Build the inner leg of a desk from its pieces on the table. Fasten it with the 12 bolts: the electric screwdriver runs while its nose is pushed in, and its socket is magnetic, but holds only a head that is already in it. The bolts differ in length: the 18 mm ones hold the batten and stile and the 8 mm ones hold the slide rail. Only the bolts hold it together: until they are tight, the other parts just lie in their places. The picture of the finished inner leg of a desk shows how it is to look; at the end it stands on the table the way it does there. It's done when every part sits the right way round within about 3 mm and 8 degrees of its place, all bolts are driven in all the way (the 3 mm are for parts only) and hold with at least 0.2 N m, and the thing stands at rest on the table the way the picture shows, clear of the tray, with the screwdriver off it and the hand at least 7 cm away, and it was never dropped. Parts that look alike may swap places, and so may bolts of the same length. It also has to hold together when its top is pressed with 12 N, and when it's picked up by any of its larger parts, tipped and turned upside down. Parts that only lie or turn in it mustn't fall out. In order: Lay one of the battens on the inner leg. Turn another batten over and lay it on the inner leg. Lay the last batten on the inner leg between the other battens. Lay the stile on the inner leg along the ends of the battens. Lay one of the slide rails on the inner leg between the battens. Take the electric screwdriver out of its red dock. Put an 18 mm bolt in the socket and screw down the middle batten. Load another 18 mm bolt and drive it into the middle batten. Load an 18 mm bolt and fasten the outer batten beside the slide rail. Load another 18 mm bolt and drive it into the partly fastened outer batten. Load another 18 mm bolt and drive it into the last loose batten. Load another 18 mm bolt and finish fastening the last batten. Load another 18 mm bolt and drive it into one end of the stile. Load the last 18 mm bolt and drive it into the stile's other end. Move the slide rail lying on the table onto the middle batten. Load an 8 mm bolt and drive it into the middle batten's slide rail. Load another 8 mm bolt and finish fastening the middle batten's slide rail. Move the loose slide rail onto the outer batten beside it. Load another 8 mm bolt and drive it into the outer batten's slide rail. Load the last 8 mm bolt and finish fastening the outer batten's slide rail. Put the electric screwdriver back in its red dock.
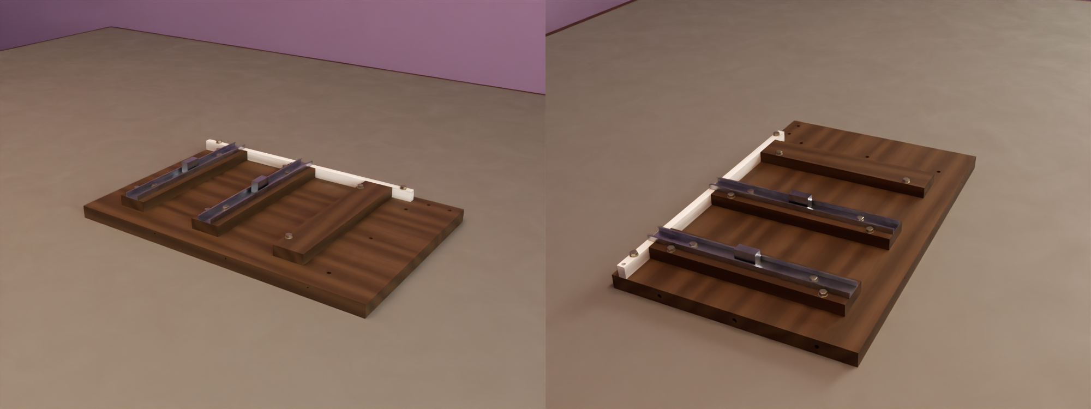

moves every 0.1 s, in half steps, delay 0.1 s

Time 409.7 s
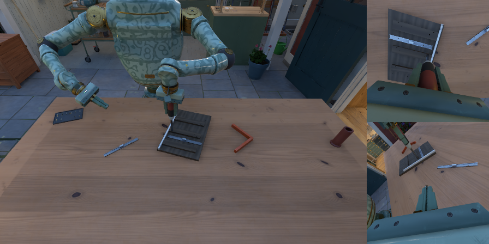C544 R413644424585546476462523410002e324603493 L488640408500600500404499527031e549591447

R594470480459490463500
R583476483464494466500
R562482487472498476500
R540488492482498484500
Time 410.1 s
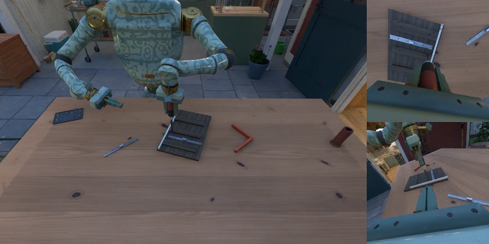C544 R432638420595516473472504404002e337620492 L488640408499600500404499527031e549591447

R518494497
R506500499
hold
hold
hold
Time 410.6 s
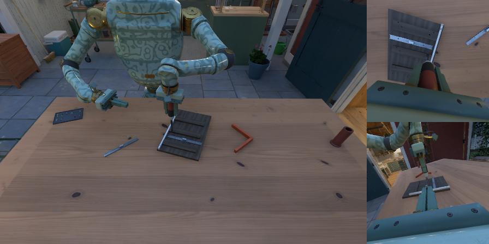C544 R435637419596510473473500404002e339623492 L488640408499600500404499527031e549591447

hold
L500508500
L500504500
L500500500
L500498500
L502502501
L502510501
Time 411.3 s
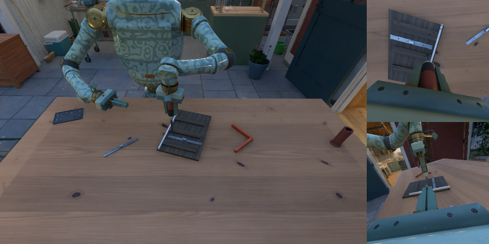C544 R435637419596510473473500404002e339623492 L488639408500600500404499527031e549591447

L502514501
L500514500
L500514500
L502512501
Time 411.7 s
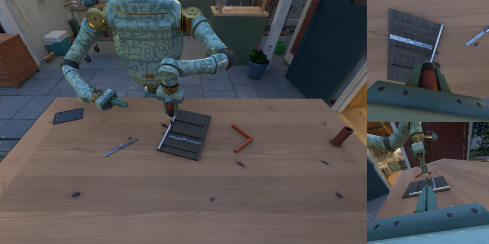C544 R435637419596510473473500404002e339623492 L488640408499600500404499527031e548591447

L502512501
hold
hold
hold
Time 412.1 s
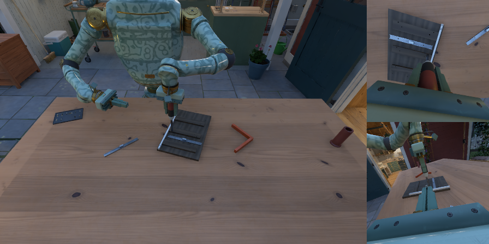C544 R435637419596510473473500404002e339623492 L488640408499600500404499527031e549591447

hold
L502510501
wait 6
Le501498503
hold
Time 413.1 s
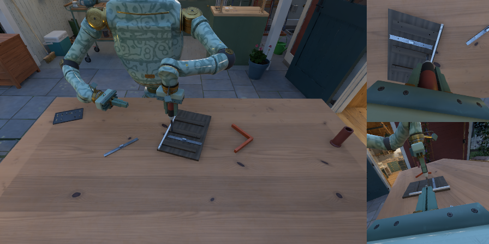C544 R435637419596510473473500404002e340623492 L488640408499600500404499527031e549591447

L502504501
L502498501
L502496501500496500500
L502498501500494500500
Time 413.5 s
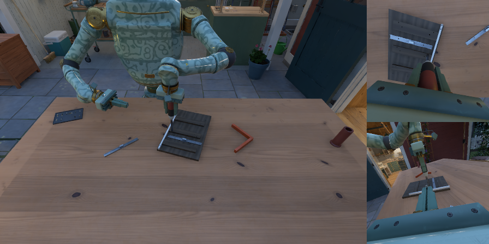C544 R435637419596510473473500404002e340623492 L488639408499600500403499526031e549590447

L502498501500494500500
L501496503
L501494503500498500500
L500490500501498498500
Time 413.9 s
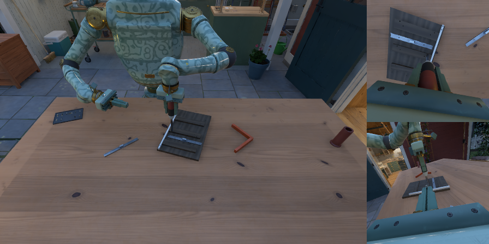C544 R435637419596510473473500404002e340623492 L488639408499600500403499523031e549589447

L500490500501498498500
hold
hold
hold
hold
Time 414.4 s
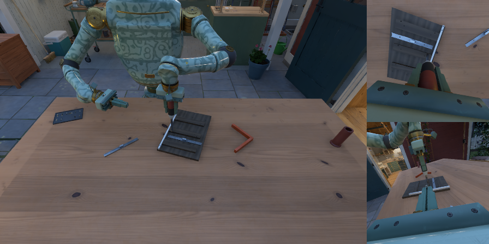C544 R435637419596510473473500404002e340623492 L488638408500600500403500522031e549588447

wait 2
L499484502
L494452501
L479430504
L455430508500502500500
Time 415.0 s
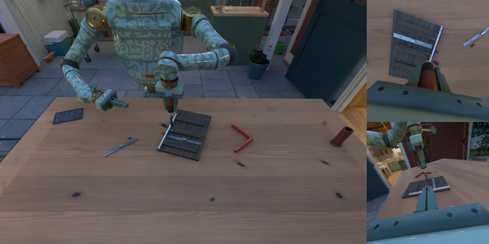C544 R435637419596510473473500404002e340623492 L486629408499600500403499522031e548583445

L436436512
L428436514500502500500
L425436515500504500500
L425436515
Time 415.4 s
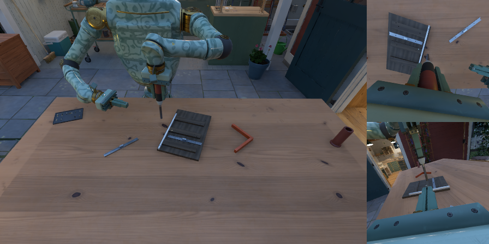C544 R435637419596510473473500404002e340623492 L471616411500600500403500524031e537572439

L425436515
L422436516499502502500
L421440517499504502500
L423448518
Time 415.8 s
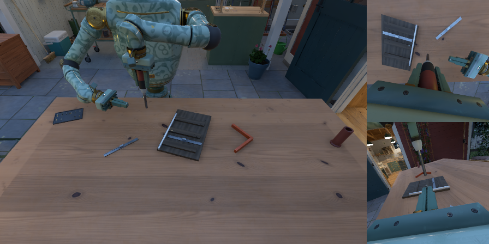C544 R435637419596510473473500404002e340623492 L455603414500600500404500526031e523561436

L424462517
L425484515
L442500511
L471502506
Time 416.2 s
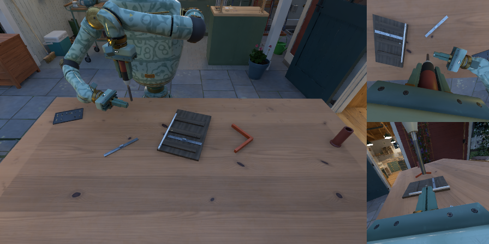C544 R435637419596510473473500404002e340623492 L439599418500600500404500527031e508556436

hold
R502498501
hold
hold
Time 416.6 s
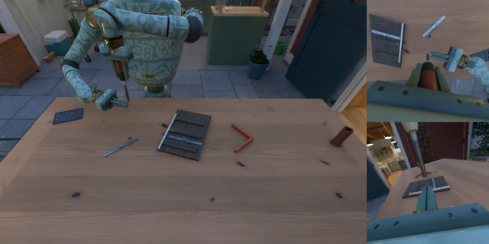C544 R435637419596510473473500404002e340623492 L438599418499600500404499527031e508557436

hold
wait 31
L495500504
L488504504
L482508506
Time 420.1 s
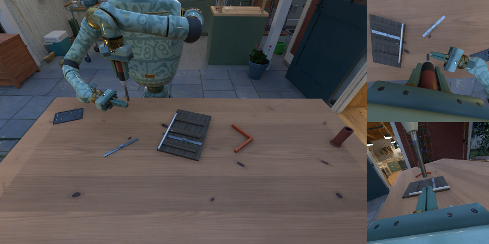C544 R435637419596510473473500404002e340623492 L438599418499600500404499527031e507557436

L482510506
L490510505
L496508502
L501506503
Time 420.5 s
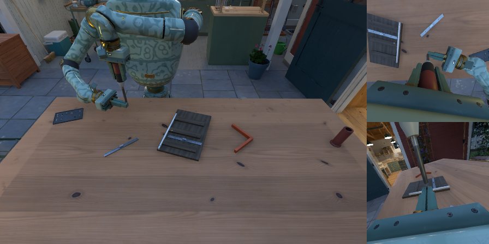C544 R435637419596510473473500404002e340623492 L435602419499600500404499527031e505559436

L501504503
hold
L499500502
hold
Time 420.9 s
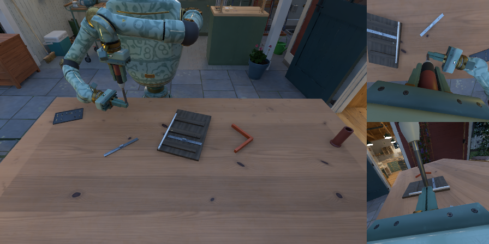C544 R435637419596510473473500404002e340623492 L435603419499600500404499527031e505559435

hold
hold
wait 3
L499500502500514500500
L499500502500536500500
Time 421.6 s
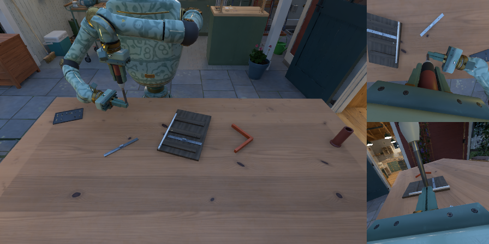C544 R435637419596510473473500404002e340623492 L435603419500600500405500530031e504560435

L497500501499548502500
L501500498501550503500
L503498499502550501500
L504500500499550502500
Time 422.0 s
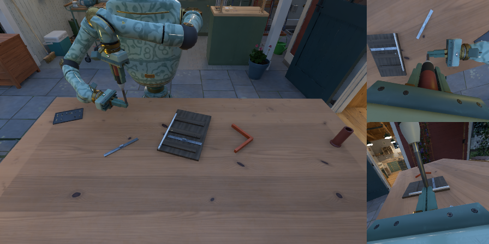C544 R435637419596510473473500404001e340623492 L435603419499600501422499563031e504564435

L502498504497550501500e496526500
L500498504500550500500
L498500503500520500500
L497500501500474500500
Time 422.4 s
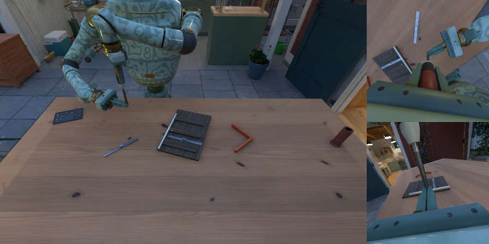C544 R435637419596510473473500404001e340622492 L435604419499600500444499583031e503568435

L498500499500442500500
L500498500500430500500
L503498499500426500500
L504498500499426502500
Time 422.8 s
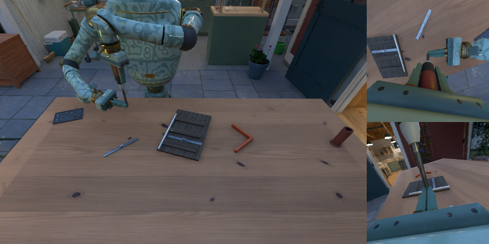C544 R435637419596510473473500404001e340623492 L435604419500600501412499547031e504563435

L503498502499426502500
L501496503498426499500
L498496503500426500500
L497496501500428500500
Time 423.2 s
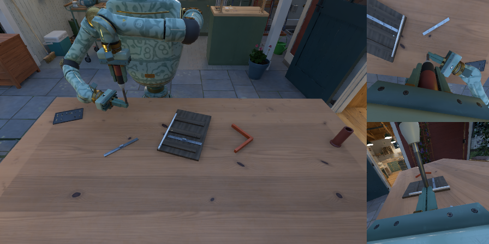C544 R435637419596510473473500404001e340623492 L435604419499600500400499493031e505556436

L500498500500452500500
L502500501500488500500
L502500501499516502500
L500498500500530500500
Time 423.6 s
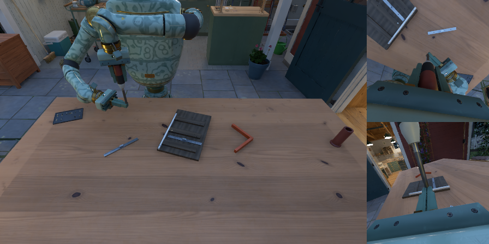C544 R435637419596510473473500404001e340623492 L435604419499600500403499477031e506554436

L500496500498526499500
hold
L502498501499504502500
L502498501
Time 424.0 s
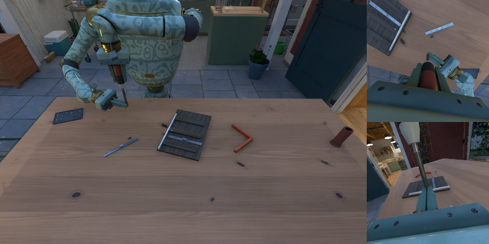C544 R435637419596510473473500404001e340622492 L435604419499600500401499489031e506556436

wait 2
L499496502
L500494500
L500494500
hold
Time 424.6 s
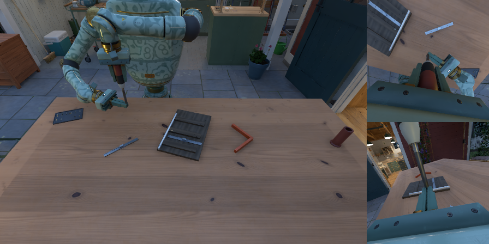C544 R435637419596510473473500404002e340623492 L435603419499600500401499489031e506556436

hold
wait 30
R501500503500500500522
hold
hold
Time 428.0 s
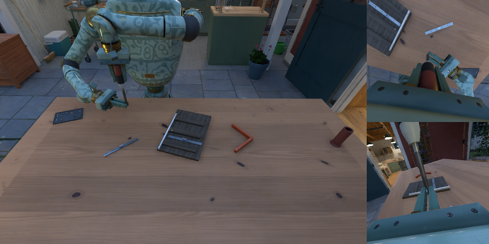C544 R435637419596510473473500404024e340623492 L435603419499600500401499489031e506556436

L501496503
R494500501 L507496500
R482500506 L524494496
R462500512502500504500 L544496490501502498500
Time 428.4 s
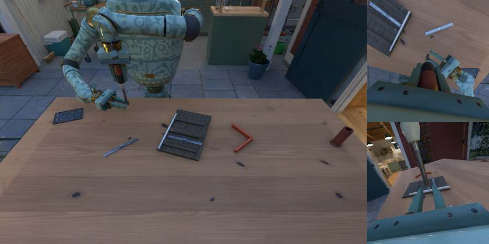C544 R433637420596510473473500404024e339622493 L437603418499600500401499489031e508555436

R437502518507502507500 L565504486501506498500
R419510518516502512503 L579516485500510500500
R410522517527504521500 L588524483500512500500
R406528515535506531494 L591530481500512500500
